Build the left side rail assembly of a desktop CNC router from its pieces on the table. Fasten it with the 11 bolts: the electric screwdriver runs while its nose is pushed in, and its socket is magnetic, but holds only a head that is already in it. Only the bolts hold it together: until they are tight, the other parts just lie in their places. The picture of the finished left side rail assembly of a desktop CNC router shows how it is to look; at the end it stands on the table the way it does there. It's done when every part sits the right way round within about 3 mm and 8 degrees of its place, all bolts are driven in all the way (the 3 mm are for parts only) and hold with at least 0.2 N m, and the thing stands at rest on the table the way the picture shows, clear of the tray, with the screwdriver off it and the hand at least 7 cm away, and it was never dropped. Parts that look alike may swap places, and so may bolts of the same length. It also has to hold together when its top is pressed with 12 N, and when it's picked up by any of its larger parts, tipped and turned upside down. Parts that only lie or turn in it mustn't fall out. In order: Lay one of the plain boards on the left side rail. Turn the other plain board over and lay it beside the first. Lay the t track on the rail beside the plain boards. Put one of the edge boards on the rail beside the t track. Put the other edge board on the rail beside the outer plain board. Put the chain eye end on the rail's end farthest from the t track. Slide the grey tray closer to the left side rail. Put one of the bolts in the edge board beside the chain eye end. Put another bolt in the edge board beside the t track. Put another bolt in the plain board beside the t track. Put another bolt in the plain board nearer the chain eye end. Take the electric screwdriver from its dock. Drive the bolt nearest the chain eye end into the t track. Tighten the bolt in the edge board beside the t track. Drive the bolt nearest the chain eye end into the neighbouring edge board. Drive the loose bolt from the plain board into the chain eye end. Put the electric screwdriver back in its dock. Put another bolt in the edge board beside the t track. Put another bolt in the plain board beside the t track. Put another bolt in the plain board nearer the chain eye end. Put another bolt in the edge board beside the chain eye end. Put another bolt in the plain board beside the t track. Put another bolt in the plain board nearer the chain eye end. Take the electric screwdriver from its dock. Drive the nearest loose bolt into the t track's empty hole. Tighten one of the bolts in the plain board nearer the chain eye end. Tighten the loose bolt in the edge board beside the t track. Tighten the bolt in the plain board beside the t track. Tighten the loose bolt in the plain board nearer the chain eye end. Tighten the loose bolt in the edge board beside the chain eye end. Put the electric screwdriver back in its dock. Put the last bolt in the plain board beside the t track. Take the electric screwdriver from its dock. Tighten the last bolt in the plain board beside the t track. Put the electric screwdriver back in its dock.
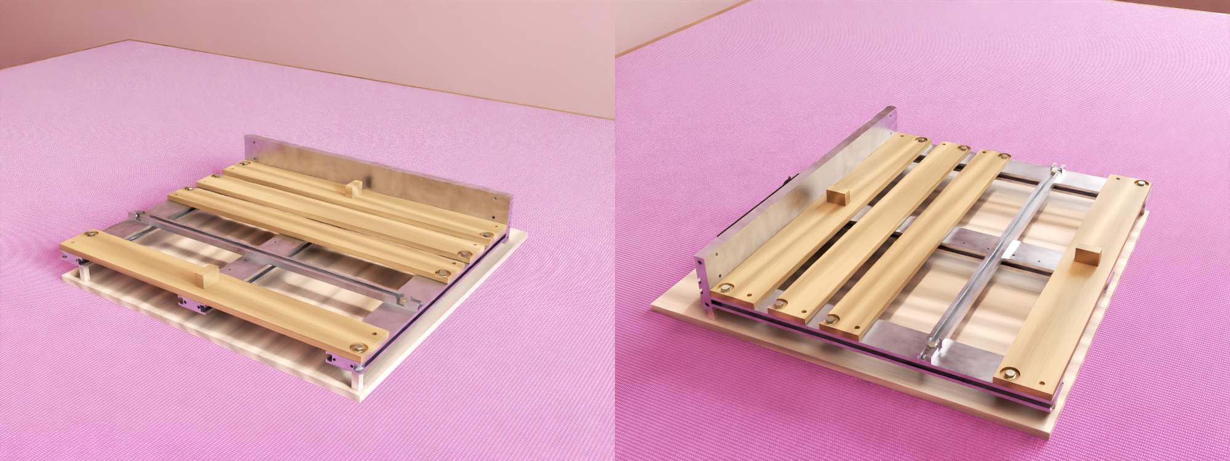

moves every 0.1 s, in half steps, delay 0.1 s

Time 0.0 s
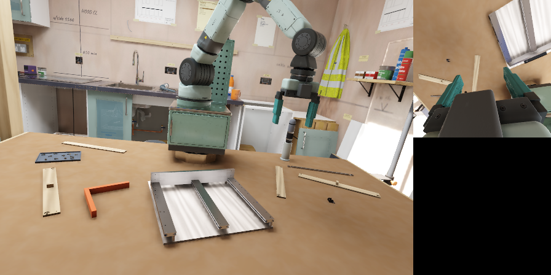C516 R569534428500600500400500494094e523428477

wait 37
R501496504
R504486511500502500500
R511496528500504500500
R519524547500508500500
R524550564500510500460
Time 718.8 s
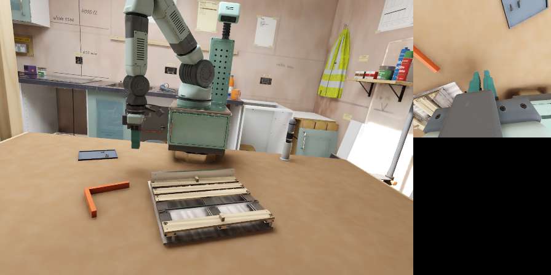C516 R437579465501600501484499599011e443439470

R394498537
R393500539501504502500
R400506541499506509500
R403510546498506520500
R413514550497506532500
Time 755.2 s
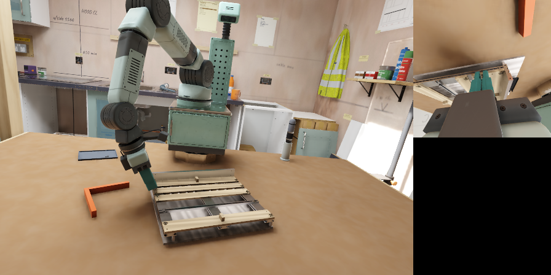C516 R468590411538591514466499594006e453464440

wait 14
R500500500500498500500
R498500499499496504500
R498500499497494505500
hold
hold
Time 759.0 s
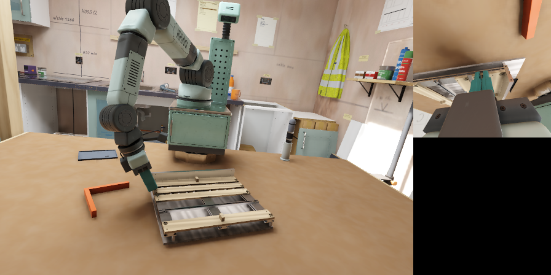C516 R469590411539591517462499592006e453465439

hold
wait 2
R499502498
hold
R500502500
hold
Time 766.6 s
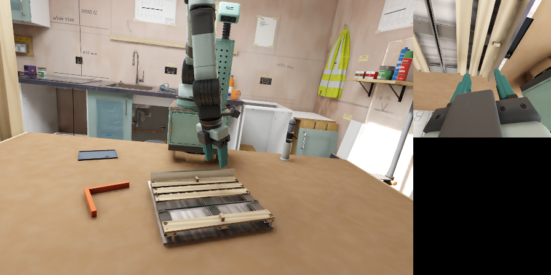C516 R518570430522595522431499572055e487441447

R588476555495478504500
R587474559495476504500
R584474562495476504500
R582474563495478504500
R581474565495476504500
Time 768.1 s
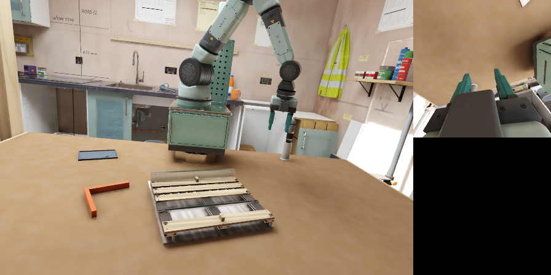C516 R579551486501599511402499517055e530427489

R556482585496482499500
R554480588494480500500
R556480587494482500500
R559482589496482499500e529514525
R557484589496482499500e531520507
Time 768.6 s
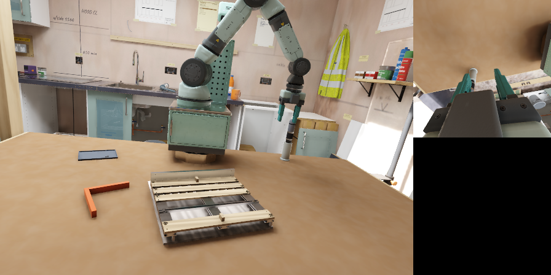C516 R594546510500600505400500500055e537428503

R554486586496482499500e534524508
R548488575496484499500e534522517
R543490566496486499500
R536494556498488499500
R524502537498492499500
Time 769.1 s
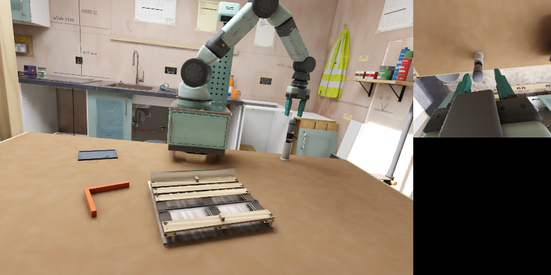C516 R608542531499600501401500485055e546433507

R515510521
R507510508500498500500
hold
hold
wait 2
R500500500
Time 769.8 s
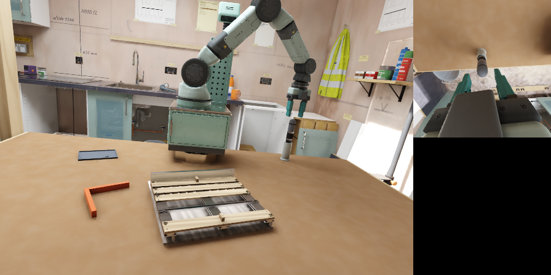C516 R610544535500600500402500482055e550436510

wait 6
R501504502
R501522504
R501540504499502498500
R499548502
R498546501
R500548500
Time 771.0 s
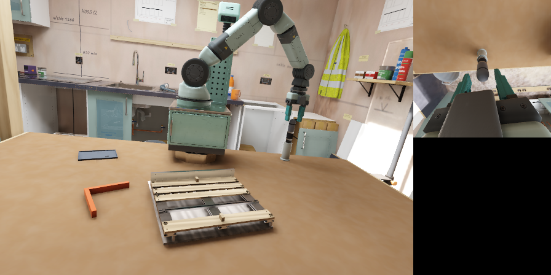C516 R610551535500600500402500483055e553439511

R500548500
R502546499e525526499
R502542499
R502524499
R500508500
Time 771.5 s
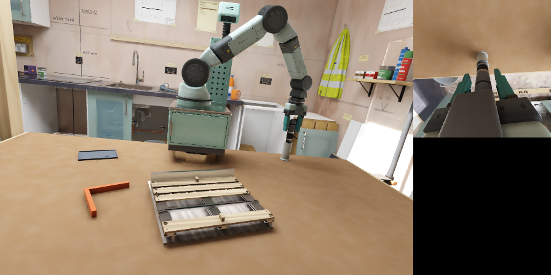C516 R611563535500600500402500483055e559445512

hold
hold
hold
R500500500500500500460
R500500500500500500460
R500500500500500500460
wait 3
R500500500500500500460
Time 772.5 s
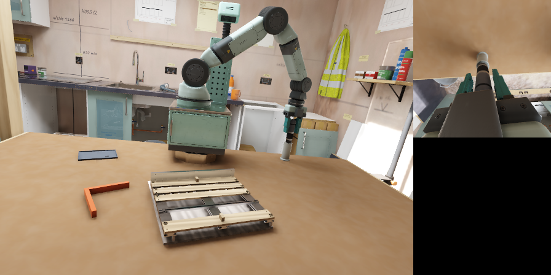C516 R611564535501600500402501483039e559446512

R500500500500500500468
hold
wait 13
R502486501
R502466501
R499436502
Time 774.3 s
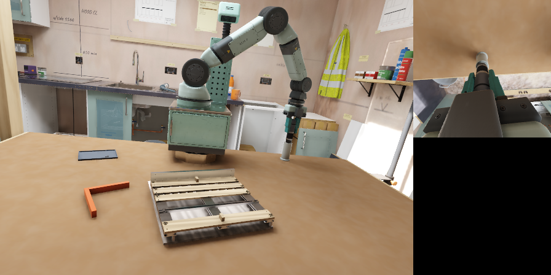C516 R611563535500600500402500483031e559446512

R496414501
R496402499
R495404491e456462478
R482434462
R464472423
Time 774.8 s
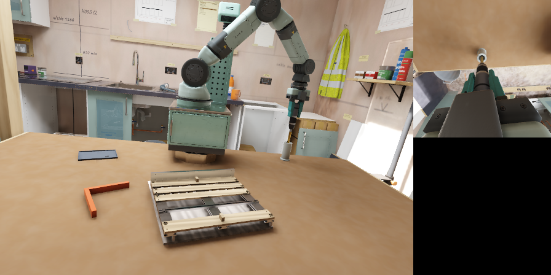C516 R610542535501600500402501483031e549435509

R452498404
R450504400
R450504400
R448504399
R449504403
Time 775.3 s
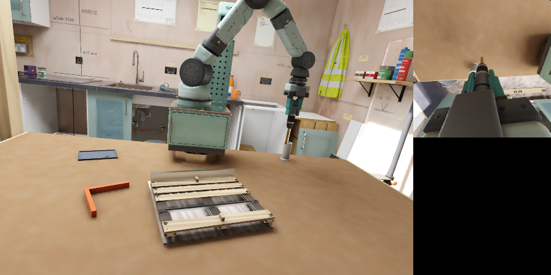C516 R598539511501600500402501483031e537428499

R449504403
R447506403
R448508405
R445508408
R439508410
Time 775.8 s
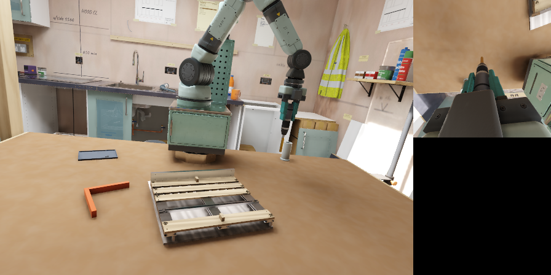C516 R584541485501600500402501483031e527425490

R435504411
R431502412
R430500415
R429502417
R425504419
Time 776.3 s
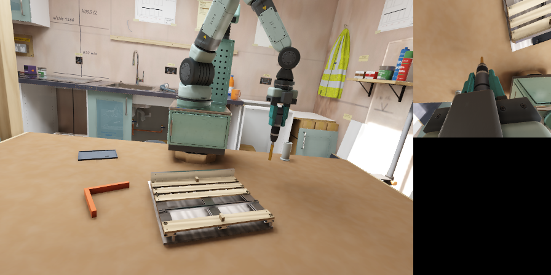C516 R567543461500600500402500482031e516423482

R421504420
R420506424
R421508428e458506467
R418508431
R414508430
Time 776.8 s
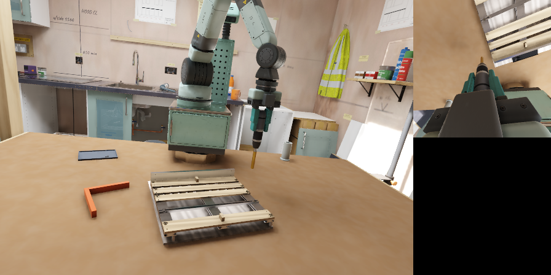C516 R546545440500600500402500482031e506424474

R414508437
R410506440501500502500
R407506443
R401508445
R398506448
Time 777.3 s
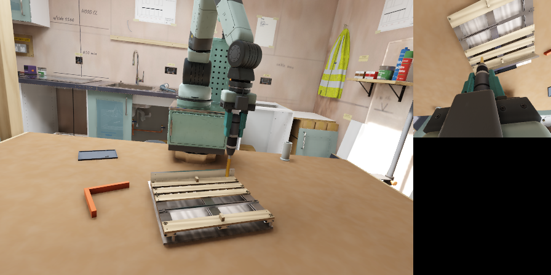C516 R522547423500600501402500482031e494426467

R400502453
R400504455
R397504456
R407506462
R414506464
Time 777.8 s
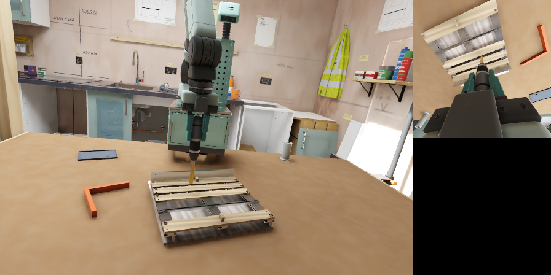C516 R494549410500600501402500482031e481429462

R423508467
R439508473
R457510482
R469512487
R483508493
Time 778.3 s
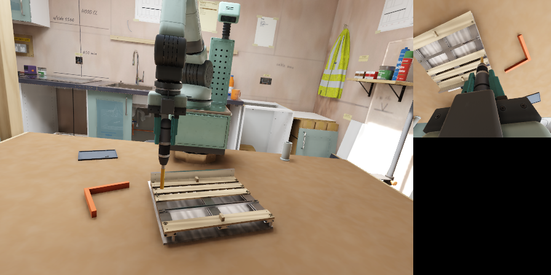C516 R476551402500600501402500482031e471434458

hold
hold
hold
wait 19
R500504500
R502510501
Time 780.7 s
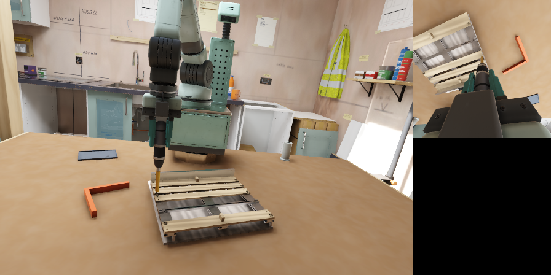C516 R474553401500600501402500482031e470435457

R504506501
hold
hold
hold
R500500500
hold
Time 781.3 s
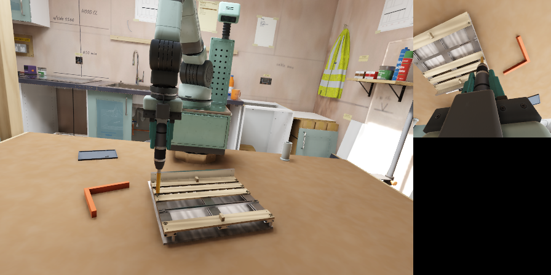C516 R474554401500600501402500482031e470436456

hold
R500500500
hold
R500500500
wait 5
Re512498498
R500500500
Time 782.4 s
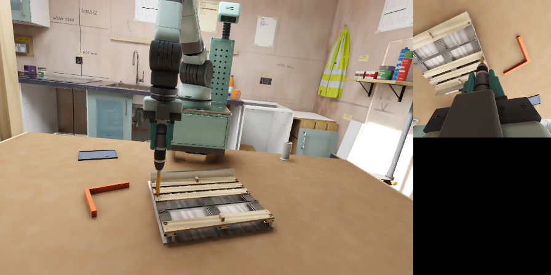C516 R474555401500600501402500482031e470436456

R502500499
R502500499
R503500497
R501500496
R499500496
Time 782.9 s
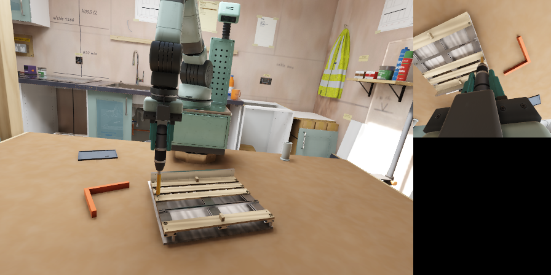C516 R475555401500600501402500482031e472436455

R497500497
hold
R496500499
hold
R496500501
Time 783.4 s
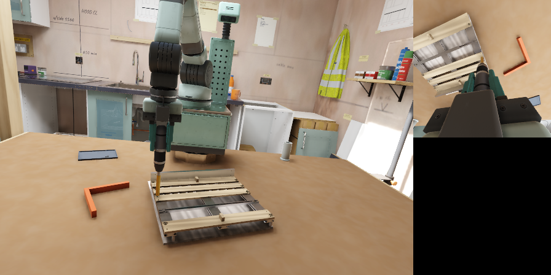C516 R474555400500600501402500482031e472436455

R497500503
R497500505
R499500504
R499502504
R502500506
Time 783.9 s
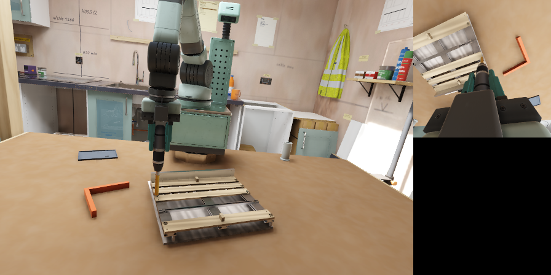C516 R473555401500600501402500482031e471436455

hold
R503500503
R504502501
R506502500
R504500499
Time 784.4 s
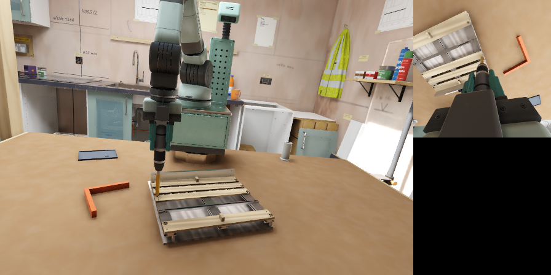C516 R474556402499600500402500482031e472436456

R503500497
hold
R501502496
hold
R498500499
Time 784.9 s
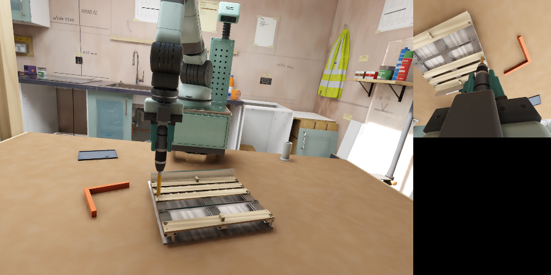C516 R475556401500600501402500482031e472436455

R496500501
R496500501
R496500501
R496500501
hold
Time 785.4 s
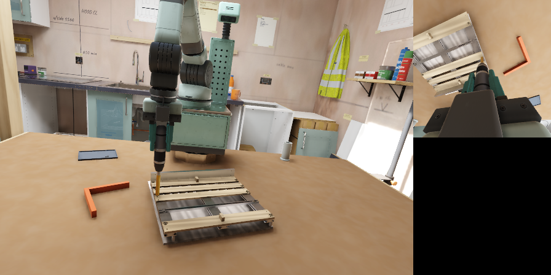C516 R474556401500600501402500482031e472436455

R500500500
R502500499
hold
R502500501
hold
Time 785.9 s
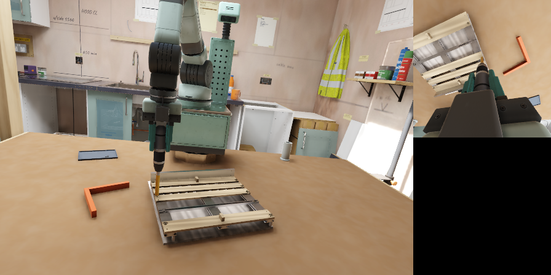C516 R474556401499600501402499482031e472436455

hold
hold
hold
hold
hold
Re529498493
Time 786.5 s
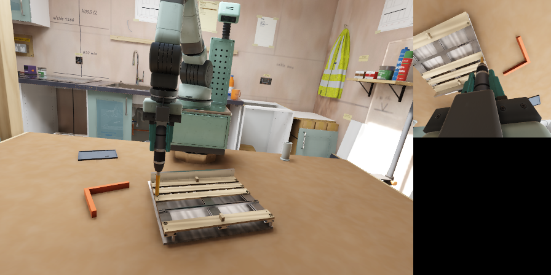C516 R474556401499600501402499482031e472436455

R502500499501506498500
R504502499500518500500
R501502498500530500500
R501500498500536500500
R499500496499536498500
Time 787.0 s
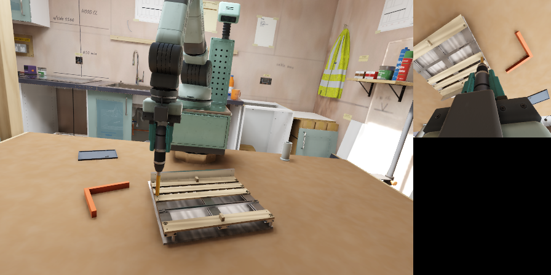C516 R474556401499600501400499498031e478436454

R498500499499536498500
R496500501498536501500
R498500501498536501500
R498500501498536501500
R501500502498536501500
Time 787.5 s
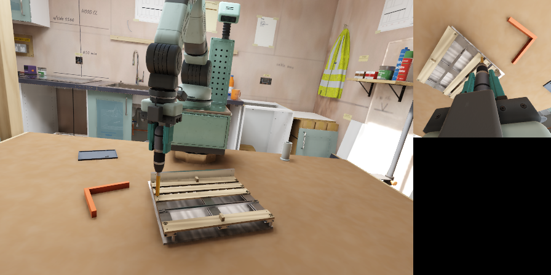C516 R474556401500600501405500532031e480436454

R502500501499536502500
R504500499501534502500
R502502499500536500500
R501502498498536499500
R501500498498536499500
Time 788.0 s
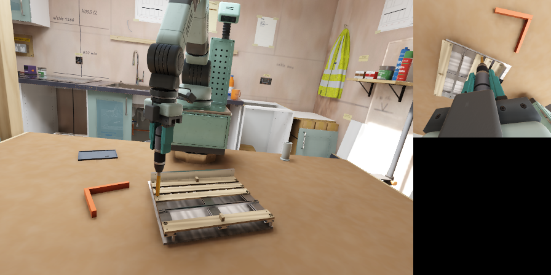C516 R474556401499600501422499562031e484436453

R501502496498536499500
R499502498498524499500
R499500498498496499500
R500500500498474499500
R500502500500464500500
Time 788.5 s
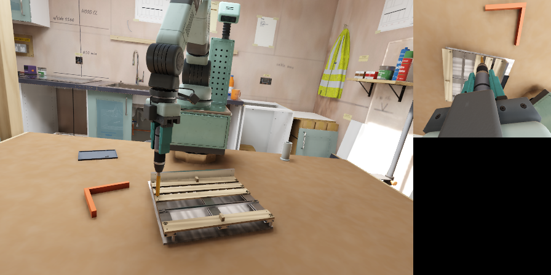C516 R474556401499600501432499573031e486436453

R500502500500462500500
R500500500498462499500
R500500500498462499500
R502500499500464500500
R501502498500464500500
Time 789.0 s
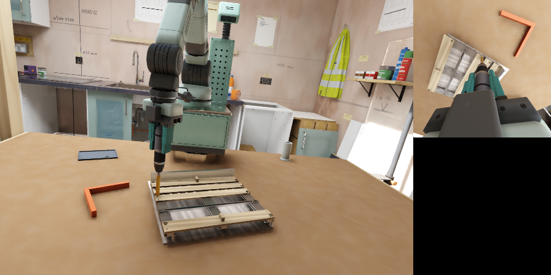C516 R474556401499600501411499545031e483436454

R500502500499464498500
R500502500499464498500
R500500500499464498500
R500500500500464500500
R500500500499464498500
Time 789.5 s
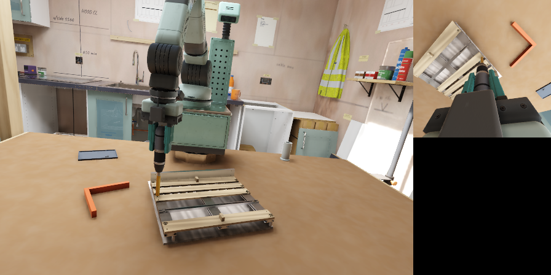C516 R474556401500600501401499514031e480436454

R500502500499464498500
R500502500500464500500
R500502500500470500500
R500502500500484500500
hold
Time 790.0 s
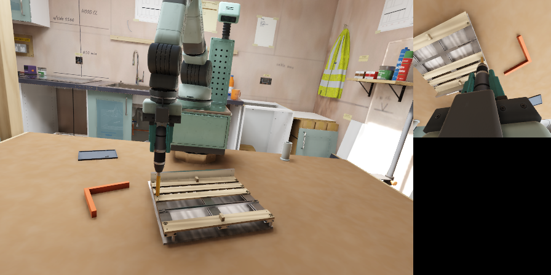C516 R474556401500600501401500483031e476436454

hold
R500500500498500501500
hold
hold
Re511500496
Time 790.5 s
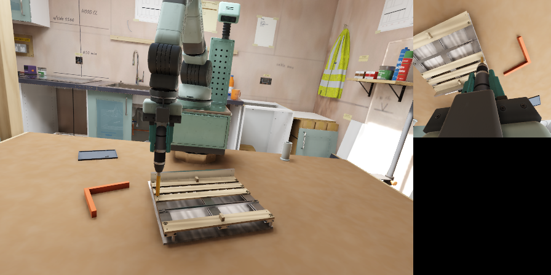C516 R474556401500600501402500482031e476436454

hold
R500500500
R498500501
R498498501
R500498500500500500500
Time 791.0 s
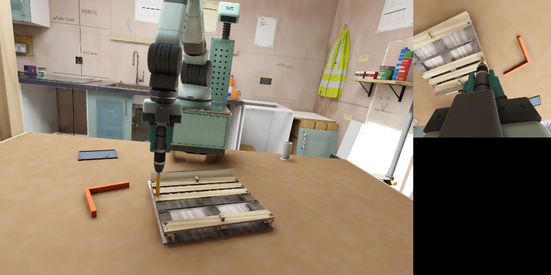C516 R474556401500600501402500482031e477436454

R500498500
hold
hold
hold
hold
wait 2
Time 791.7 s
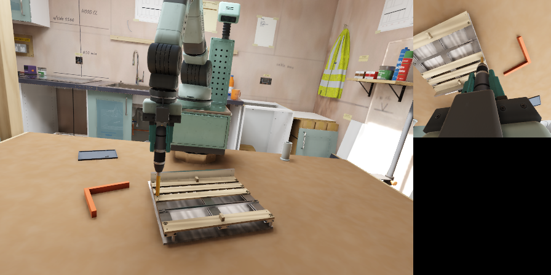C516 R474556401500600501402500482031e477436454

hold
hold
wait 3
R500496500
hold
R500496500
